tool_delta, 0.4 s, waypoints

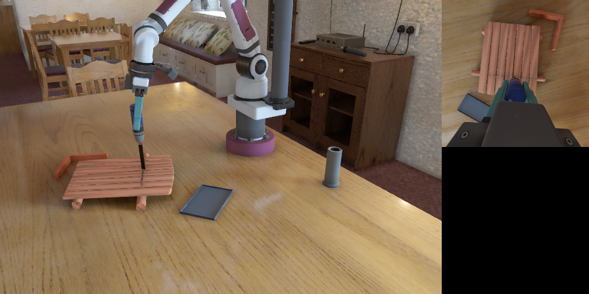R -241 373 1006, -19 98 -3, -13 0 99, 30. Camera 550, -1 41 91, 100 1 0

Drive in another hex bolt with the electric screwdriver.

R499501503499501500490
